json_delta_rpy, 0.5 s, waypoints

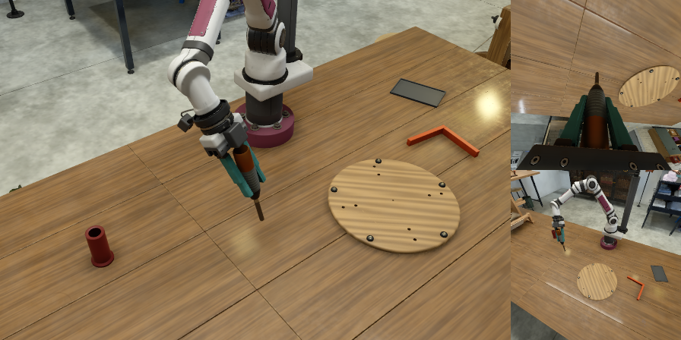R 332 -286 202, 41 26 -88, -30 94 14, 32. Camera 895 -709 867, -59 45 -67, 60 80 1

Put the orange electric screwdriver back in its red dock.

{"arm": {"position": {"x": -105.9, "y": -163.3, "z": 22.2}, "rotation": {"roll": -6.5, "pitch": 4.0, "yaw": -28.8}, "grip": 0.00}}
